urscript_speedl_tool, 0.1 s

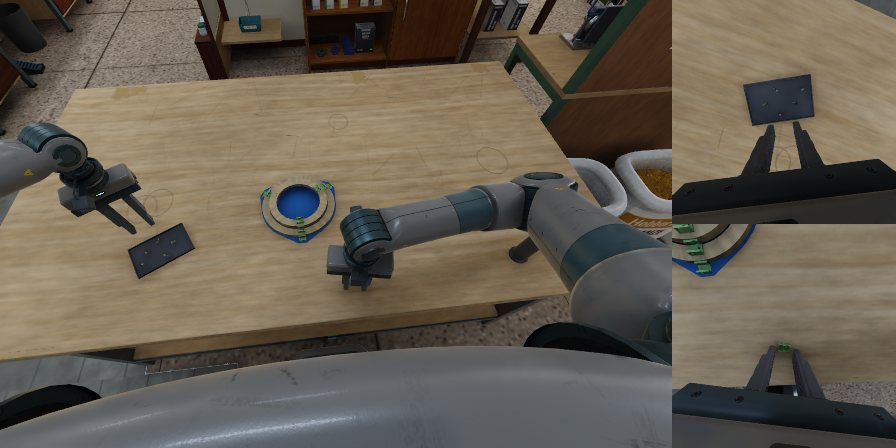R 48 679 226, 0 100 0, 100 0 -8, 32. L -492 625 365, 0 100 -1, -82 -1 -57, 34. Camera 700, 0 86 50, 100 0 0

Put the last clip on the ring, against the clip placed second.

speedl(in_tool([0.000, 0.000, 0.000, 0.00, 0.00, 0.00]), a=5) # right
rq_move(191) # right
speedl(in_tool([0.000, 0.000, 0.000, 0.00, 0.00, 0.00]), a=5) # left
rq_move(187) # left
